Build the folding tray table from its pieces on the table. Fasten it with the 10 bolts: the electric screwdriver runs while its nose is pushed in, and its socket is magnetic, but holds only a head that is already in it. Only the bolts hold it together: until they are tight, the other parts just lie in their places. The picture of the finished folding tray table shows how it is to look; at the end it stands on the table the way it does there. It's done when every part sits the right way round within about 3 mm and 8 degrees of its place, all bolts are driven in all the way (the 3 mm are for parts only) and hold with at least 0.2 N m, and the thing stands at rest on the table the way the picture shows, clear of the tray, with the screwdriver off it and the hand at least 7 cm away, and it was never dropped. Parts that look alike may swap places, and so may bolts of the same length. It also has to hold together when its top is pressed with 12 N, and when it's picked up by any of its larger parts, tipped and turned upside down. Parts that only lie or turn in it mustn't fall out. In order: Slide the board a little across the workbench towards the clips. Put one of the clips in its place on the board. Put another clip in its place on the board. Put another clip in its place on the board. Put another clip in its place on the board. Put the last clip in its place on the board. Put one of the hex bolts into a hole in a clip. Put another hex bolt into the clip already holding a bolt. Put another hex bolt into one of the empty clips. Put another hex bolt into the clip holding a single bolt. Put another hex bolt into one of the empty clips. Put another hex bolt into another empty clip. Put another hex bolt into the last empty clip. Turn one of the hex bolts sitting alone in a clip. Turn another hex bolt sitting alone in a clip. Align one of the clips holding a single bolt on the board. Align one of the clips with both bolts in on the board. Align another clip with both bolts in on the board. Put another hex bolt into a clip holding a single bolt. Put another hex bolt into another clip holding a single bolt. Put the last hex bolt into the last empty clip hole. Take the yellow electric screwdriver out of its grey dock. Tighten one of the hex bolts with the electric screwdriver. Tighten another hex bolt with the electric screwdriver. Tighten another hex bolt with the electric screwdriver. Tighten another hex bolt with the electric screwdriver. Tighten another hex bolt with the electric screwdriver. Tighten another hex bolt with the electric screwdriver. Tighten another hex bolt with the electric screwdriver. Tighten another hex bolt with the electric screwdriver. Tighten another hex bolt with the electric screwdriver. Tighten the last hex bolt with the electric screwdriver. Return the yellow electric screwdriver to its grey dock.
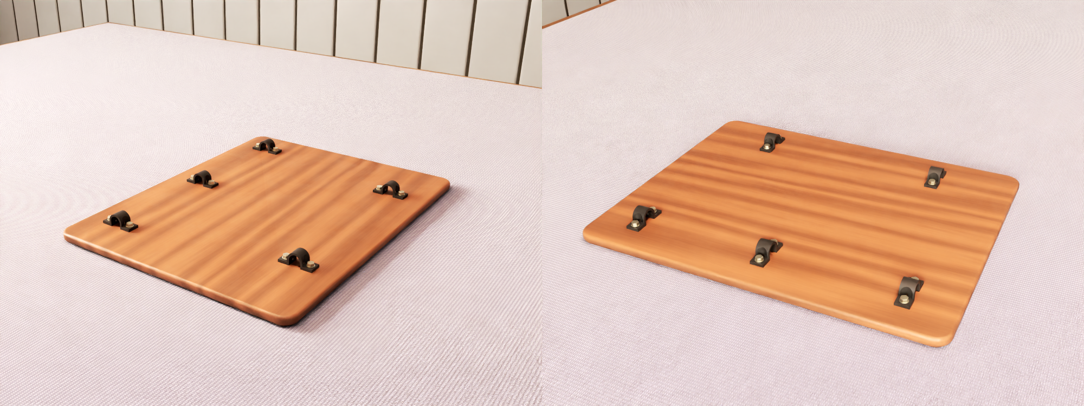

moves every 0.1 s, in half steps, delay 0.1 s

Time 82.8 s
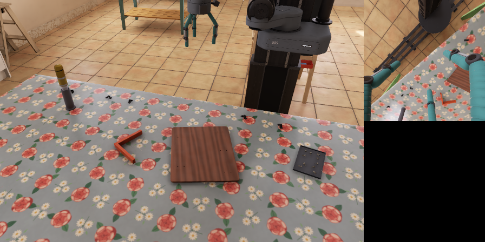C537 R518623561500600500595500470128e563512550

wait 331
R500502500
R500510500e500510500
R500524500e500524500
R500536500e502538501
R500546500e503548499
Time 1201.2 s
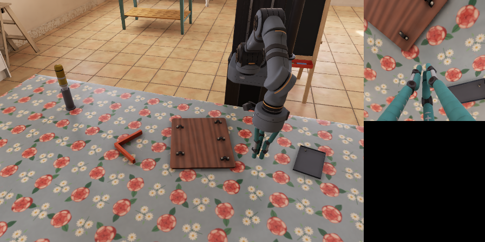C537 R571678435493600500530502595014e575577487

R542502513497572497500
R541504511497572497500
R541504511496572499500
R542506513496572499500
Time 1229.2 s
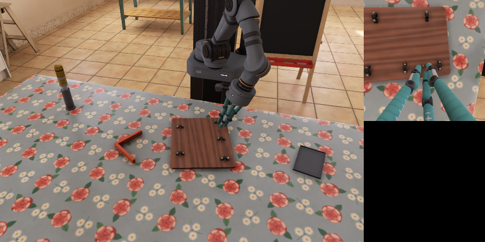C537 R541682484474596505443480580018e546566518

R498504499489514474500
R498502499493510481500
hold
R501500498499502496500
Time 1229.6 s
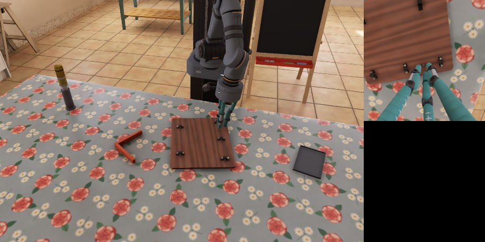C537 R540682484492600500449496586018e539564522

hold
R500500500
hold
hold
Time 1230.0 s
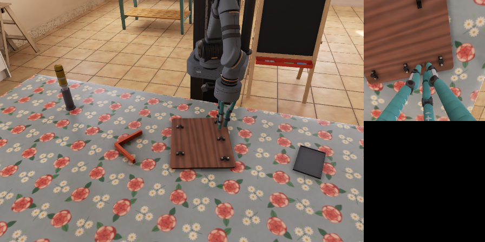C537 R541682484493600500450497586018e539564522

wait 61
R500506500
R501520498501500503500
R501528496
R501522496
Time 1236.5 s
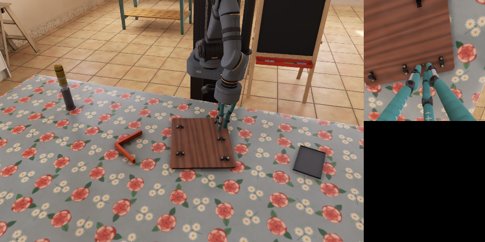C537 R541686483492600501450495586018e540566518

hold
hold
hold
hold
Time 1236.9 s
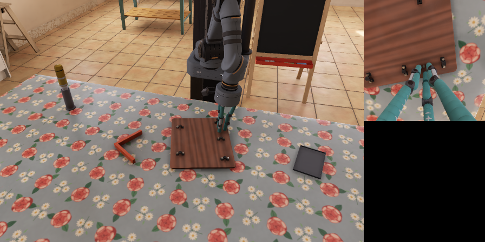C537 R541687483492600500450496586018e540566518

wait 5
R500500500500500500489
hold
hold
hold
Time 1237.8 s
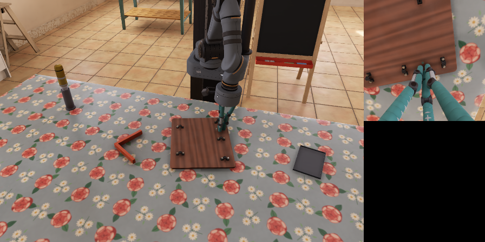C537 R541687483492600500450496586005e540566518

hold
hold
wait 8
R500500500500500500513
hold
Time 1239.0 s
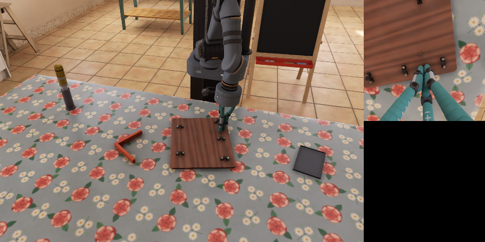C537 R541687483492600500450496586005e540566518

hold
hold
hold
hold
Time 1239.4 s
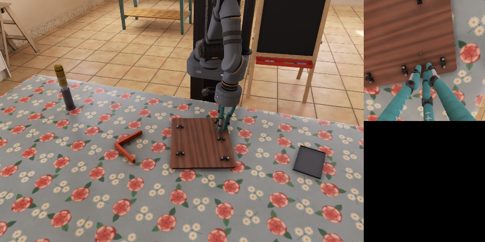C537 R541687483492600500450496586018e540566518

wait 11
R500492500
R500480500
R498476499
R497478501499500497500
R499486502
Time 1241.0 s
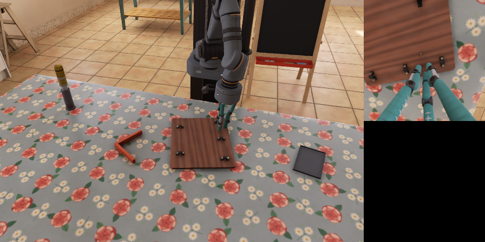C537 R540683483492600500450496586018e539564521

hold
R500500500
hold
hold
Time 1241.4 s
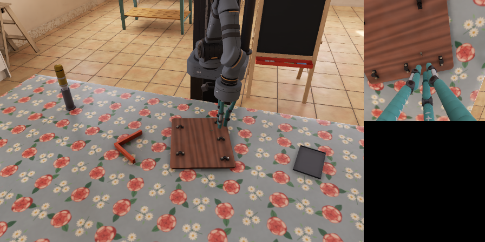C537 R540682484493600500450497586018e538564522

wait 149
R500494500
R502484501
R502478501
R500480500
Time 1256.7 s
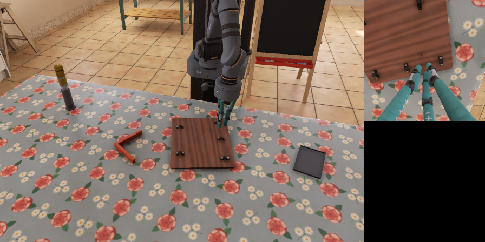C537 R541679484493600500450497586018e538563524

R498486499
hold
hold
hold
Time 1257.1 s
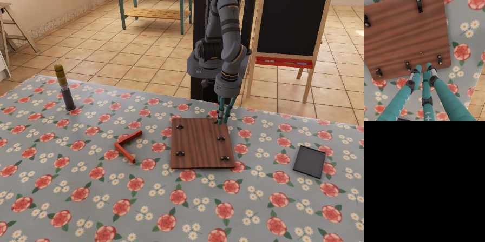C537 R540677484493600500450497586018e538562525

hold
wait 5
B500503500
B500512500
B500525501
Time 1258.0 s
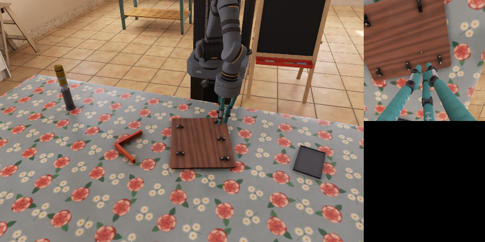C537 R543677483493600500450497586018e539562525

B500539501
B500550501
B500557501
B500561501
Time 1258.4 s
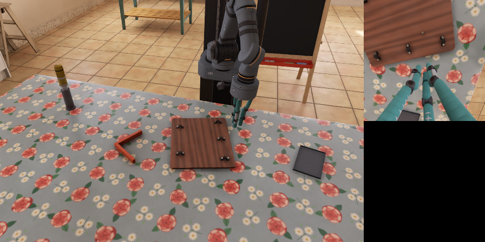C537 R565677476493600500449497586018e559562519

B500560501
B500557501
B500549501
B500540501
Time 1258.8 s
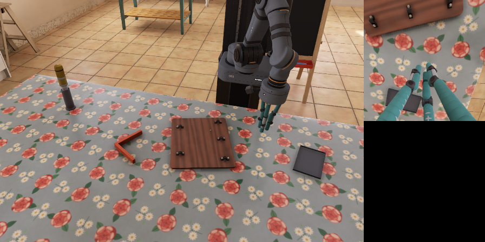C537 R586677469493600500449496586018e583562511

B500527501
B500513500
hold
hold
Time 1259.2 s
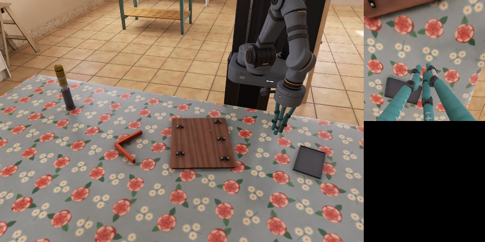C537 R593677467493600500449496586018e590562509

hold
hold
hold
hold
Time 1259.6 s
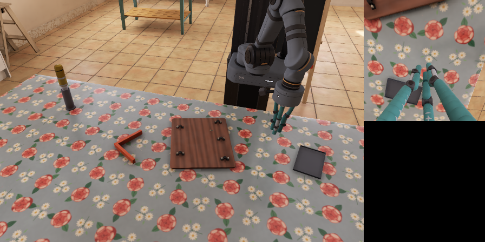C537 R593677467493600500449497586018e590562509

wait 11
R500500500500502500497
R496500501500512500500
R489502503498526499500
R482502505498538499500
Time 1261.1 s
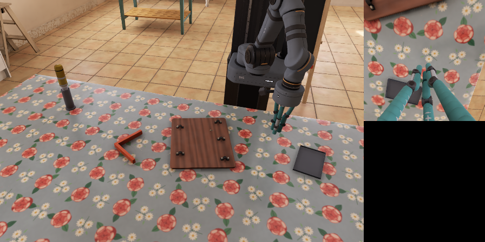C537 R592677468493600500457497590015e589562509

R477500505496546499500
R473500506496556499500
R470502507496564501500
R468502507496570501500
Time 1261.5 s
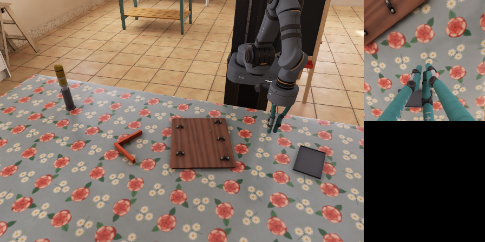C537 R586678469494600500497500600015e587562510

R469502505496572499500
R468502507496570499500
R470502509498570499500
R470502509498570499500
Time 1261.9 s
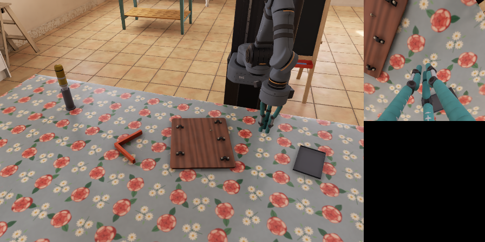C537 R580678470495600500543503590015e584561511

R470502507496572501500
R470502507496572501500
R470502509496570499500
R468502509498570499500
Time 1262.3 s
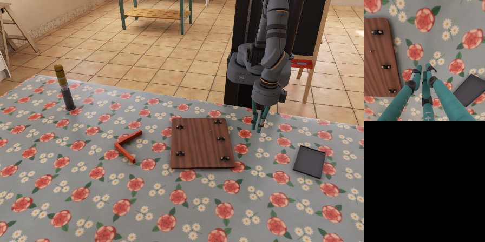C537 R573678472496600500587504550015e582561512

R468504509498570499500
R470502507497572501500
R470502507497572501500
R470502507498570499500
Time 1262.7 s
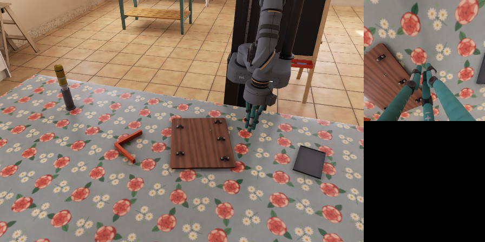C537 R566679474496600500600504498015e579561512

R470502507498570499500
R468500507497570501500
R470500509497570501500
R472502510498570499500
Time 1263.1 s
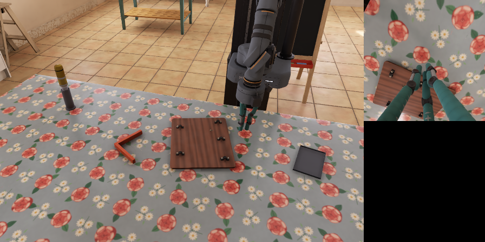C537 R560679475496600500588503453015e577562512

R472502508498572499500
R471502506498572499500
R468502507497570501500
R468502509497570501500
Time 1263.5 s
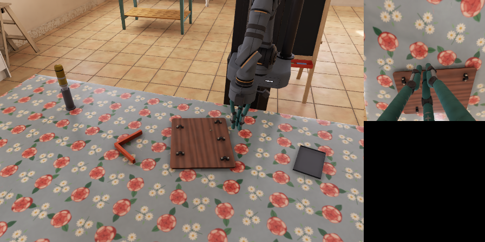C537 R553680477498600500546501411015e574562512

R468502509498570499500
R470502507498570499500
R470502507500572500500
R468502509500572500500
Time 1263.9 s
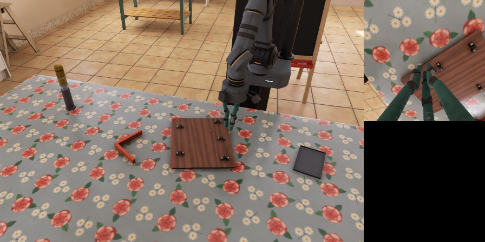C537 R546680479498600500494500400015e570563512

R466504508500570500500
R467502506498570499500
R468502507498572499500
R468500507500572500500
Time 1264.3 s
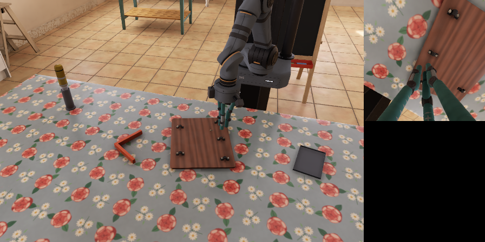C537 R539681481499600500444499417015e566565512

R468500507500570500500
R468502507500568500500
R472502508500564500500
R477500505500554500500
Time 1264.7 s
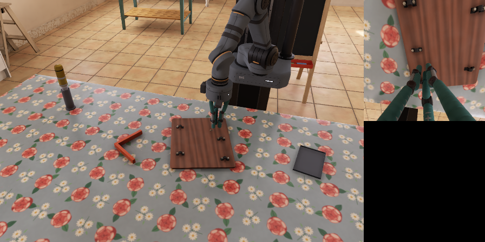C537 R532681482500600500410500456015e563566512

R482500503500542500500
R485502502501532503500
R489502503502526501500
R493502502500514500500
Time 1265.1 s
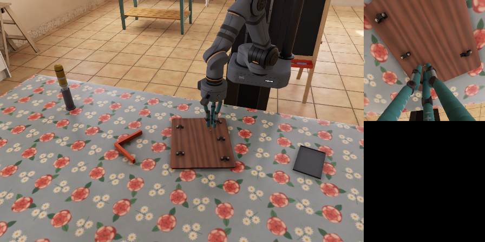C537 R529681483500600500402500479015e561567511

hold
hold
hold
hold
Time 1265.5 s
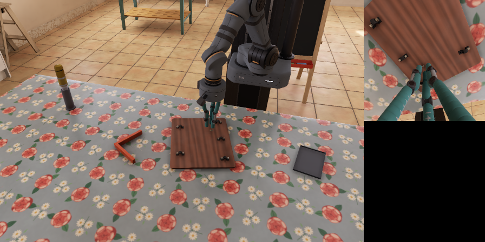C537 R529681483500600500402500483015e560567512

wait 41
R500502500
R498516499
R494536498497498501500e490520486
R494540498
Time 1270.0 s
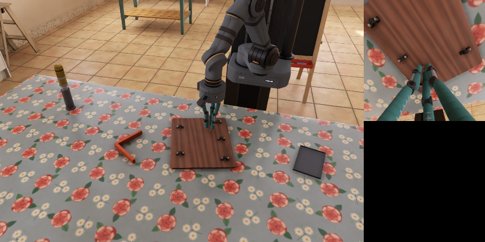C537 R528685483500600500402500482015e559569510

R498522499
R500506500
hold
R500500500
hold
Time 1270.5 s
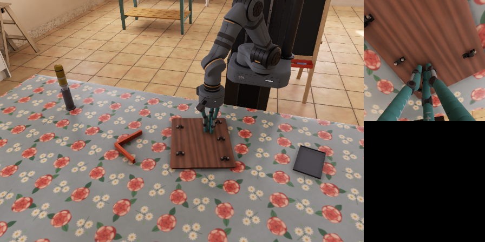C537 R528688483499600499402499482015e558570509

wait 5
R500500500500500500493
hold
hold
hold
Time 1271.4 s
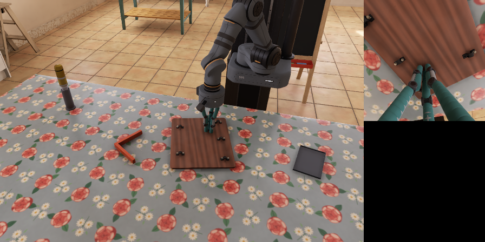C537 R528688483499600499402499482010e558570509

hold
hold
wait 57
R500492500
R498480499
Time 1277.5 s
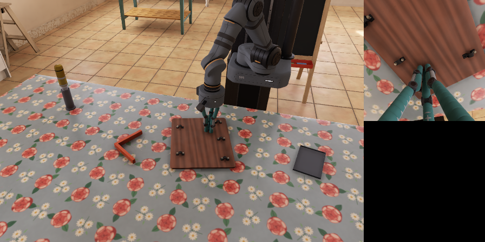C537 R528688483499600499402499482010e559570509

R498468499501490503500
R502460501503474505500
R506466500506458508500
R506482500507444511500
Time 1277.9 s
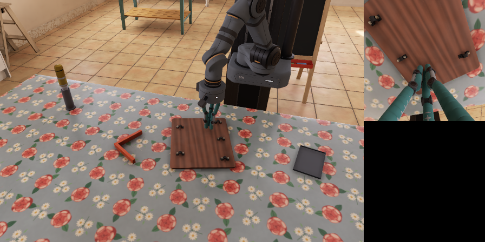C537 R528681483496600500405497469010e563567512

R506494500510436514500
R506498500512434514500
R506500500513434512500
R504500499515434511500
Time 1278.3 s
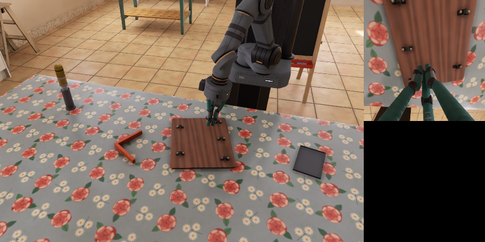C537 R529679483486599503430493429010e569565511

R504500499517434512500
R506498500520434510500
R508498500522434511500
R504500499524434510500
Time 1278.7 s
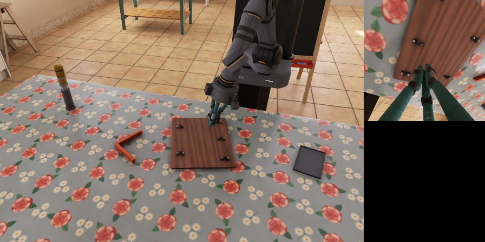C537 R530679483475597507474500403010e574565510

R504502499525436508500
R506502502527438508500
R506500502529438509500
R506500502531438508500
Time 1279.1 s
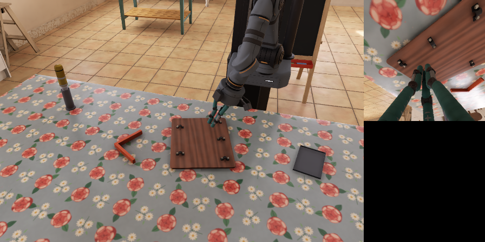C537 R531679483464593510521519404010e578566507

R506500500532438506500
R507502498534440506500
R507502498536440505500
R504502499536442505500
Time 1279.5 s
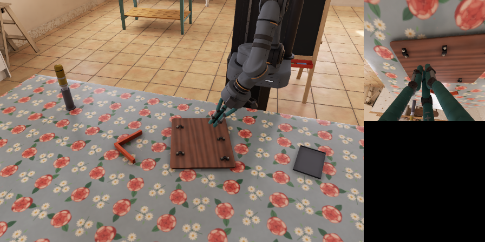C537 R533679482453587514563545436010e581567503

R504500501539444504500
R504500499541444504500
R506500500543444503500
R506502500543446503500
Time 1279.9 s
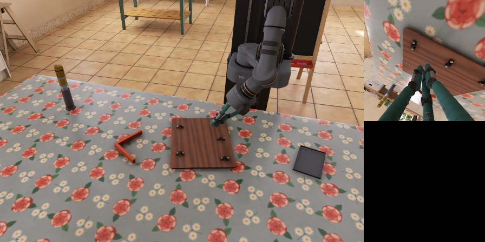C537 R534680482443580517579559484010e584569498

R506502502544448501500
R508500502546448502500
R506500502548450500500
R506500500550452501500
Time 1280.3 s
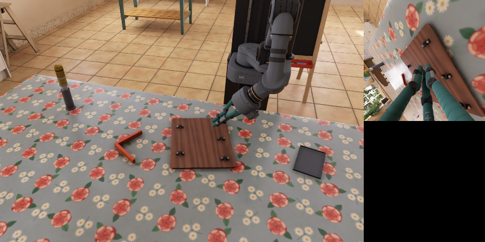C537 R535680482435573520574557535010e588573493

R505502497550452501500
R505502497552454500500
R504500499555454498500
R504500499555456498500
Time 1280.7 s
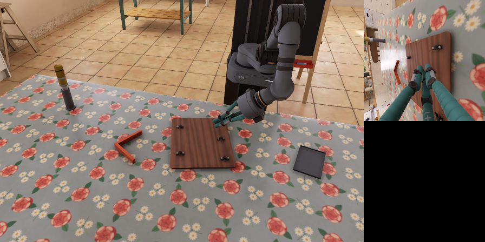C537 R536680482428565522557538573010e592578487

R504502499555458498500
R506502502557460499500
R506502502558462497500
R504500499558464497500
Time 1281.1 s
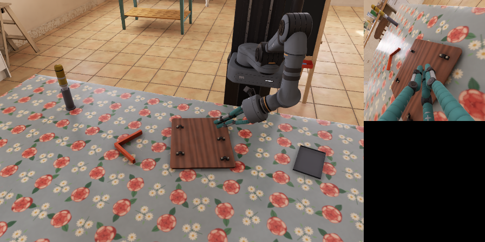C537 R538680482421556525530501595010e596583481

R502500501559464498500
R504502501562466496500
R504502501562468496500
R504500501562470496500
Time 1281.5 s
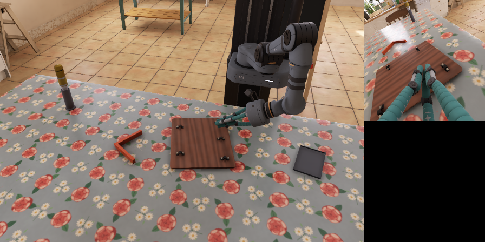C537 R538680482415546526505457590010e600590477

R504500499564472495500
R504500499564474495500
R504502499564474495500
R504502501564476495500
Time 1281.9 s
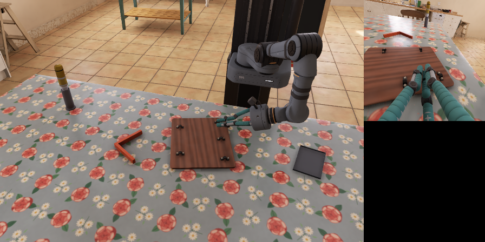C537 R539681482410534528486417554010e604598473

R504504501563480495500
R504506501556484497500
R504510499543488497500
R503516499528492496500
